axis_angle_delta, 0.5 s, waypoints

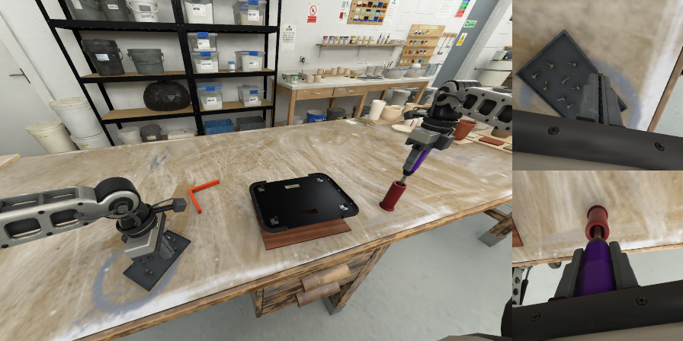R 386 -645 184, 0 0 -100, 4 -100 0, 29. L 436 101 54, 2 -13 -99, -99 10 -3, 2. Base. Head -20 35. Camera 123 -31 486, 77 -28 -57, -34 -94 0

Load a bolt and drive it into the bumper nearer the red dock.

right position: 0.4 2.9 8.0; gripper: 0.0
left position: -1.3 -8.2 2.6; rotation: -0.85 -0.04 0.52 22.0; gripper: 0.0
base: 0.0 0.0 0.0
head: 0.1 0.0
